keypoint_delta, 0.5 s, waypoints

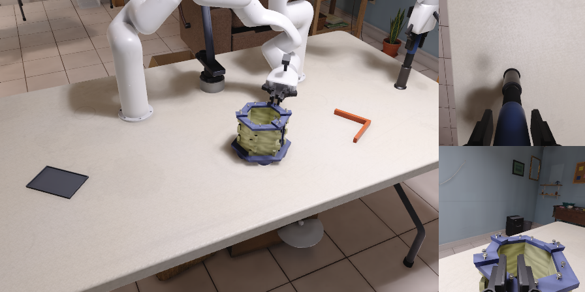R 181 658 1093, -29 -2 -96, -95 -7 29, 12. L 732 620 1426, -1 100 0, -86 0 -51, 44. Camera 1572, 0 62 79, 100 0 0

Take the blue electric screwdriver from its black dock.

R500500500 L499500500539500522463500478
